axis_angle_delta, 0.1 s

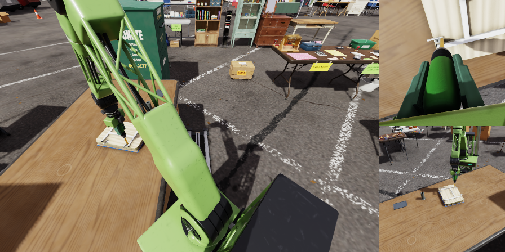R 698 24 161, 0 1 -100, 56 -83 0, 33. Base. Camera -2 138 790, 51 -49 -71, -70 -72 0

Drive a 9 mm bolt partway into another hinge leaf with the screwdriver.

position: 0.0 0.0 -0.2; rotation: -0.65 -0.66 -0.38 0.1; gripper: 0.0
base: 0.0 0.0 0.0
